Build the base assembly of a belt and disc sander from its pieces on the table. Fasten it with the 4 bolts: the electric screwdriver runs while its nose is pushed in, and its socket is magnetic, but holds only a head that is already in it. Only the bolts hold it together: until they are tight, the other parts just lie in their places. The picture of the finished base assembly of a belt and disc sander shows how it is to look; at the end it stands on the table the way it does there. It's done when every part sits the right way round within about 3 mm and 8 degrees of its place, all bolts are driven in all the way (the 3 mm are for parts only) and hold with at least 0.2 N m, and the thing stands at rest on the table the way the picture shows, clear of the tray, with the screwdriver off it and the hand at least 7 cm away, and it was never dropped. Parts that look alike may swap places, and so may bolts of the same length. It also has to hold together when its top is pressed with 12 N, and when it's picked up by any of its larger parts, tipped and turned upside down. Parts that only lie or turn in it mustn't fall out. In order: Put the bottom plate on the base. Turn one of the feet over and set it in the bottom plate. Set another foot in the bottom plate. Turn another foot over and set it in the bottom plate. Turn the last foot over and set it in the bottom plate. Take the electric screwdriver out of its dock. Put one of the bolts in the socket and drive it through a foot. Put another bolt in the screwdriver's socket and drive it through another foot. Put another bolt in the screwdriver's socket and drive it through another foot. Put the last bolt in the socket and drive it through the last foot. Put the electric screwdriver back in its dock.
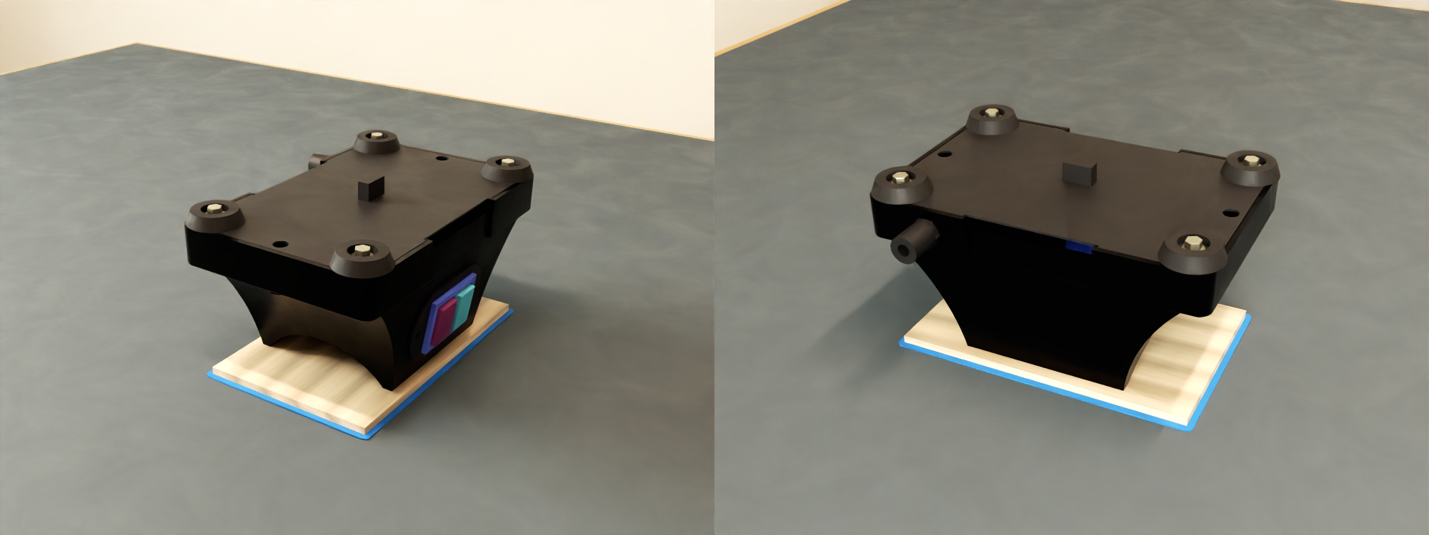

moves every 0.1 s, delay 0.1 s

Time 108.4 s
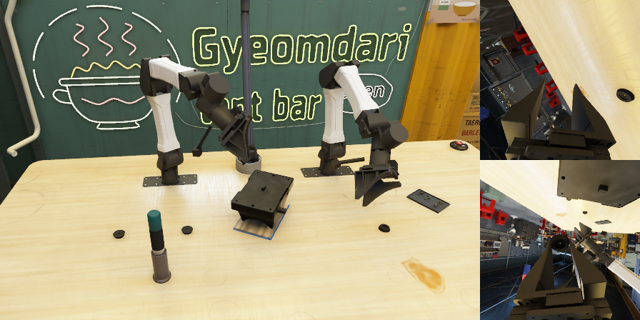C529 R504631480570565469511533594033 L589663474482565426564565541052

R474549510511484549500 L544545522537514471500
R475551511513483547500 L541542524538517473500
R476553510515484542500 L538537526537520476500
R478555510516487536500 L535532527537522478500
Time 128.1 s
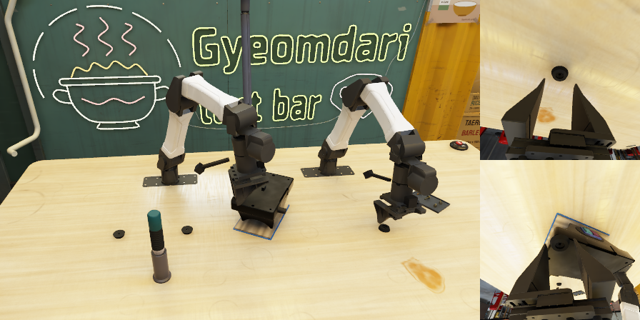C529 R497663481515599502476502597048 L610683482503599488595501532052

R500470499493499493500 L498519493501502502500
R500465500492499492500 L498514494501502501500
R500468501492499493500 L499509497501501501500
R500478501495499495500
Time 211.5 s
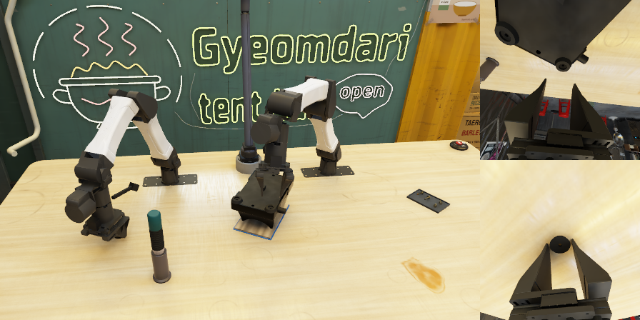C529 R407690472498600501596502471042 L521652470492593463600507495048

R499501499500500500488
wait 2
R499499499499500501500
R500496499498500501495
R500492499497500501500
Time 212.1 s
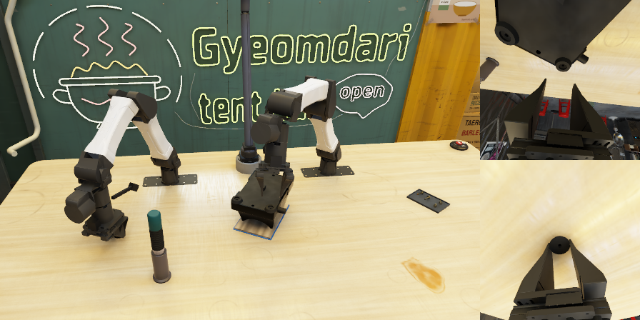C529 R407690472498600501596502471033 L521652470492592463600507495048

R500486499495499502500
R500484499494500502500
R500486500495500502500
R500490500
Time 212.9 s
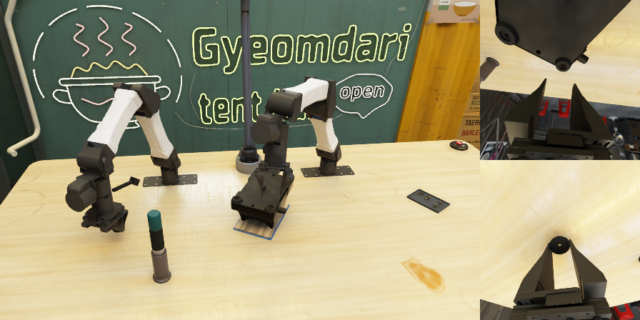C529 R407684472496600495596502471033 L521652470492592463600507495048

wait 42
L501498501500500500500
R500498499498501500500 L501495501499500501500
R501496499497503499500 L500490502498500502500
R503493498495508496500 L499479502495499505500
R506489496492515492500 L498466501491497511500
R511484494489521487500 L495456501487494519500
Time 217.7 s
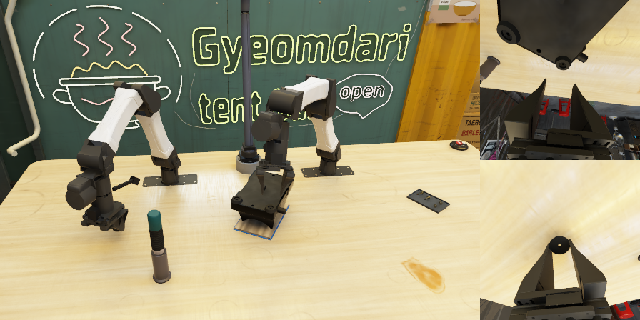C529 R407683473497600494595501469033 L521649471491592461600508495048

R517478492486526483500 L491451501484492527500
R522473490485529479500 L486451499483491534500
R527468489484531476500 L480454496482491539500
R531465489484531473500 L474457493482492542504
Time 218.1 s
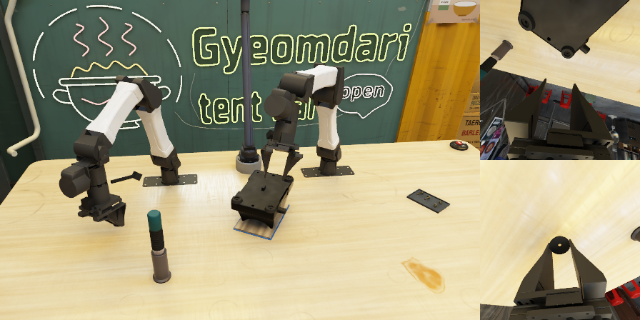C529 R409678472506599484587487452033 L522638474479585451597523499048

R535461489485531470500 L470460492483494544500
R538458489486529468500 L467461492483496546500
R541455489487528466500 L466463493484498547500
R543453491489525464500 L465465495485501548500
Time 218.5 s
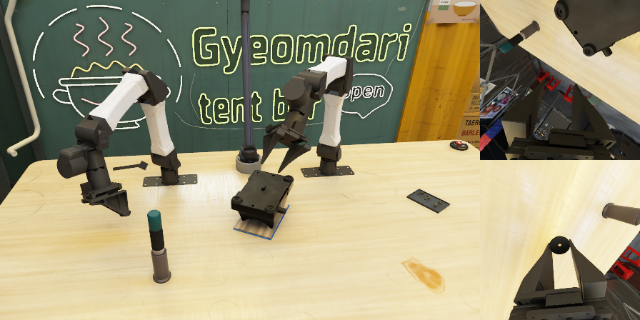C529 R417667471523591465561458433033 L518631475455564437581558501052

R546451492491523461500 L465465496486505547500
R549449495493520459500 L466466499487508547500
R552447498496516457500 L468467501488511545500
R554446501498512456500 L470469505489514543500
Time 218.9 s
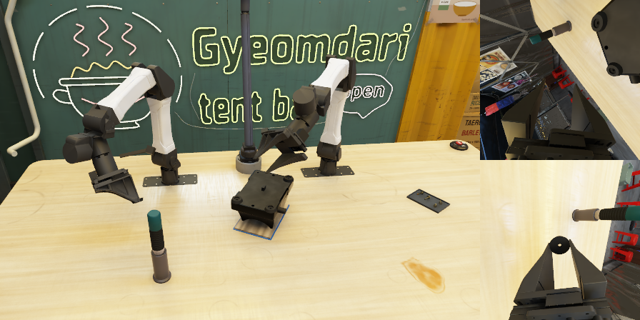C529 R430655471541577451529438427033 L511630475435538434554584495052

R554447504501508456500 L472471508490517540500
R556448506504503456500 L473474510491519538500
R556450508508498457500 L475478512491521535500
R557452510511493458500 L477480514490523533500
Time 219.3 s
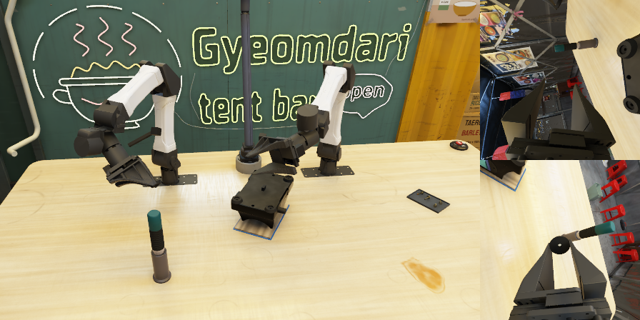C529 R445643473563558449500434425033 L503630475420512442523597488052

R558456512515488460500 L480482516489525530500
R560461514518484463500 L483484518488525527500
R560466515520481467500 L487485519487524523500
R560473515522479472500 L490485519487521519500
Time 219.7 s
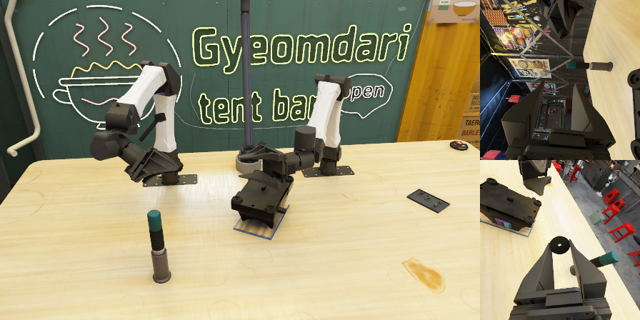C529 R460633476583540462489444418033 L498632476411491456499599483052

R559480514521477478500 L494486518488516514500
R555486511517477484500 L497488516490512510500
R548492508513480489500
R539496506509484493500
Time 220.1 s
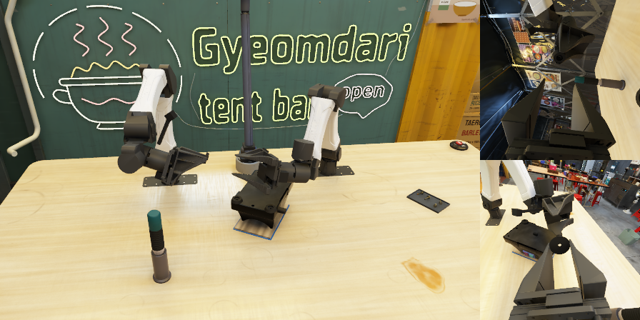C529 R481628481597525493503464407033 L494631480407475473481595475052

R528498504506489496500
R518498502503493497500
hold
R504497499
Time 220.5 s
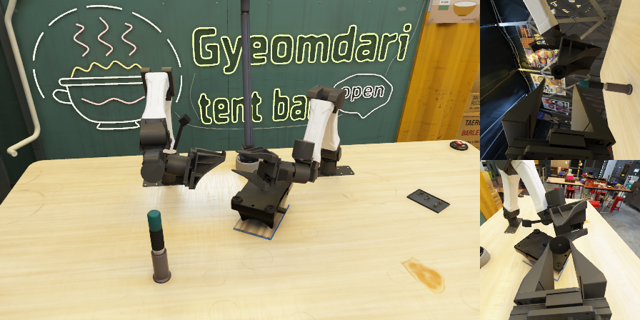C529 R489628483597522506513470406033 L495629481407472476479594473052

hold
L500499502
hold
hold
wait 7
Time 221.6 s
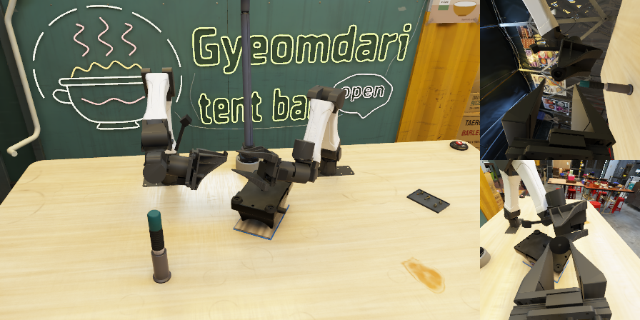C529 R490628483597522507514470406033 L494629481407472476479594473052

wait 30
L498498500500500501500
L496497498500499501500
L493496497500498502500
L489495495
L487496494500497502500
L486496494500498502500
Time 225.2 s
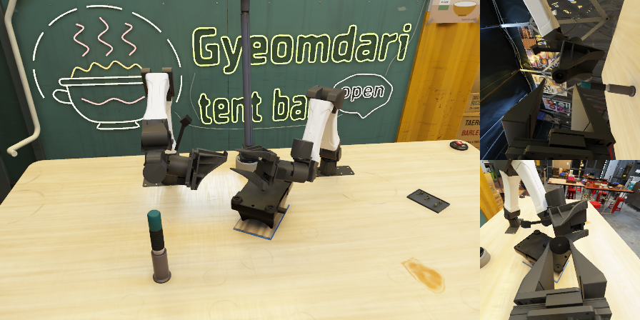C529 R490628483597522507514470406033 L492628481408470476477593472052

L487498495500498501500
L489499497500499500500
L492500498
L494502498500499500500
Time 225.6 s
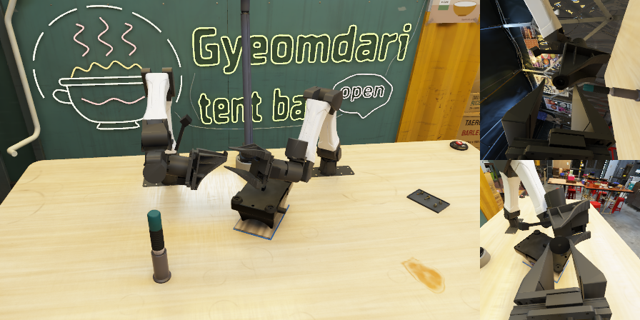C529 R490628483597522507514470406033 L489626481408468476476593471052

hold
hold
hold
hold
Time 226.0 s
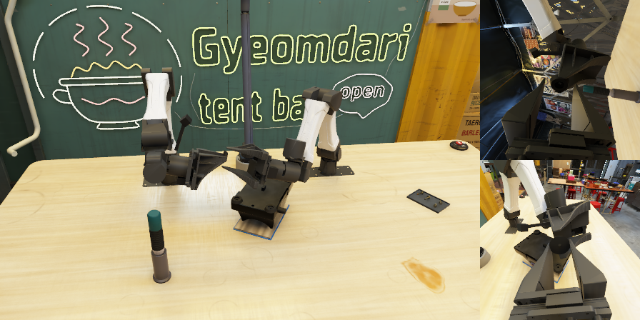C529 R490628483597522507514470406033 L488627481408468476476593472052

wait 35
L499501498499499500478
hold
hold
L499502498500499499500
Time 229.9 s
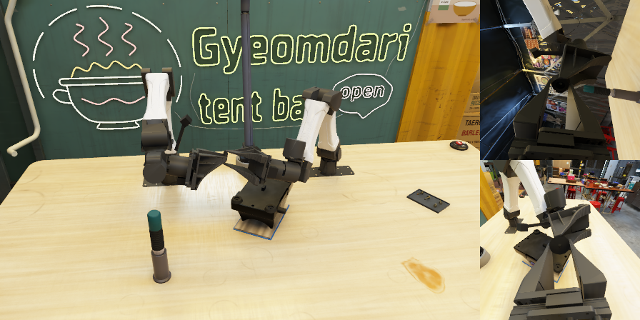C529 R490628483597522507513470406033 L488626481408468476475592471033

hold
L499502498500499499496
hold
L499502498
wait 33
R500497500501499498514
hold
hold
hold
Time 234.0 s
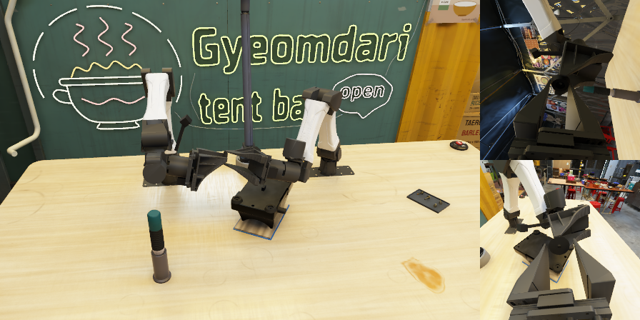C529 R490628482597522507514470405047 L488627481408468476476593471033

R497496501500501499500
R490495500499504499500
R484494499498506500500 L502501499
R479495496498508500500 L506501502501499499500
R477498493494509502500 L512501507504497497500
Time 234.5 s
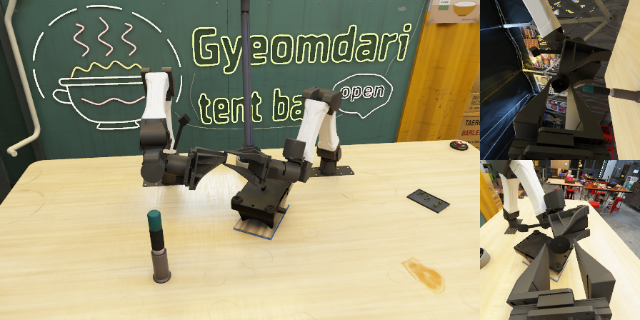C529 R487627482598522503510469405047 L488627480408468476476593471033

R475502490487510506500 L518499516509493493500
R475506486478510511500 L521497521513489489500
R477511482471509517500 L521498524516486485500
R479515479466508521500 L520504522517483481500
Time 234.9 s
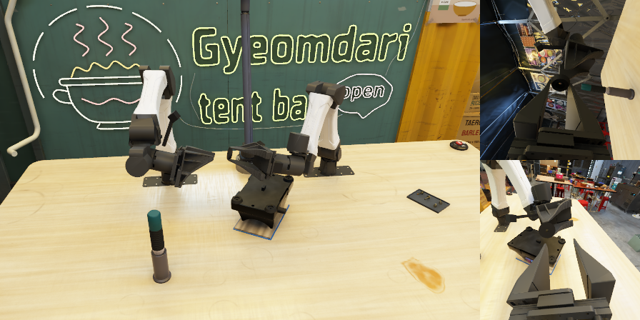C529 R480626479597524493502463407047 L492625486408473472480595475033

R480517477464506524500 L518513520518483478500
R481517476463505526513 L518521518518483475500
R480517475463504528500 L518527518517484473500
R479518475463503530500 L518531518516485471500
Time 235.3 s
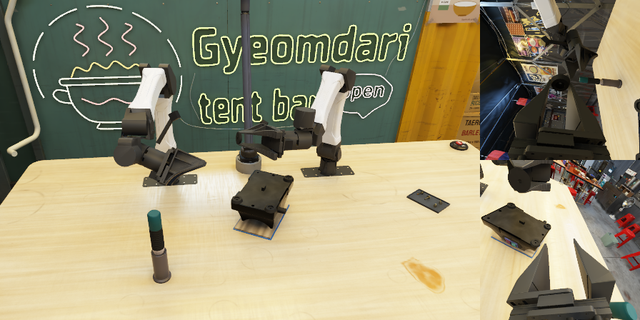C529 R475630474591535477504438421049 L498619495410487458494598482033

R479519474464502531500 L519534519515486468500
R478520473465501532500 L520536519515488466500
R477520473466500533500 L521537520514490464500
R476519472467500534500 L522540522514492461500
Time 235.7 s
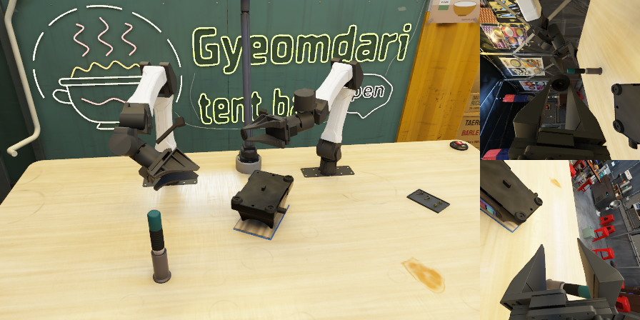C529 R470635467578548460523418447060 L502620503416513447519598493033

R476519471468499535500 L523542524515495458500
R476518470469499536500 L525543526515497456500
R475518468470498537500 L526546527515500454500
R475518468471497538500 L528549527515502452500
